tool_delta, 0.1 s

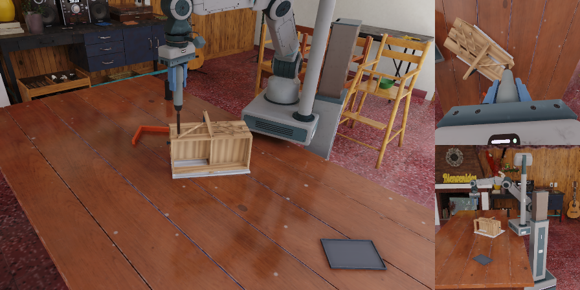R -106 341 908, -1 100 1, -58 0 -81, 34. Base. Camera 679, 2 52 85, 100 -4 0

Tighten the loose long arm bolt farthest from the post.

R502501503500501500466 B500500500
